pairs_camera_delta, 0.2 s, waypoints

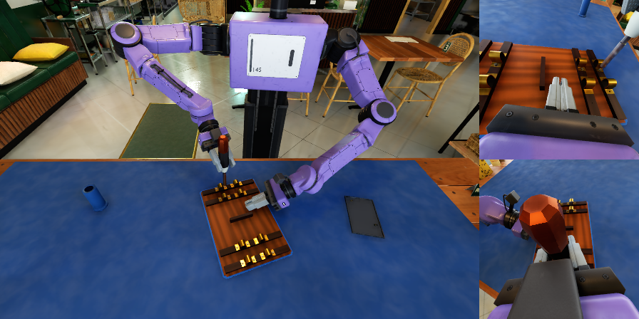R -45 19 717, 41 89 -17, -87 33 -38, 35. L 35 153 742, -88 43 19, -17 -66 73, 3. Base. Camera 634, 2 -74 -68

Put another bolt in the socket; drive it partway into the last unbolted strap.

R: position x=+2 y=-22 z=-21 rotation rx=-0.1 ry=-0.1 rz=+0.0 grip=-9 | L: position x=+1 y=+2 z=+3 rotation rx=+0.2 ry=+0.3 rz=-0.3 grip=+3 | base forward=+0 left=+0 turn_left=+0.0
